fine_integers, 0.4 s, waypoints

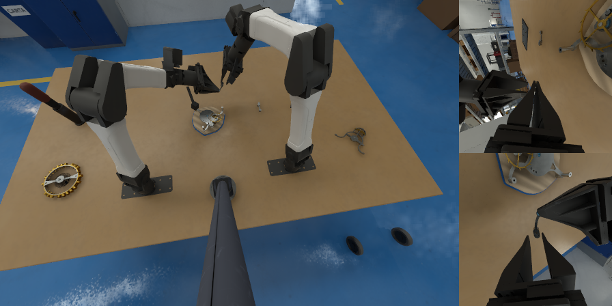R 442 -72 127, 22 39 -89, 13 89 43, 24. L 411 -32 110, 13 -92 -38, 22 40 -89, 3. Camera -103 -9 621, 38 -6 -92, -15 -99 0
44201,-7212,12731,2652,28717,6254,2408,41061,-3234,11047,1678,24212,-15931,334

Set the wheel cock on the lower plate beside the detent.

44841,-6532,11579,2609,28670,6320,2408,41059,-3233,11046,1668,24205,-15912,0
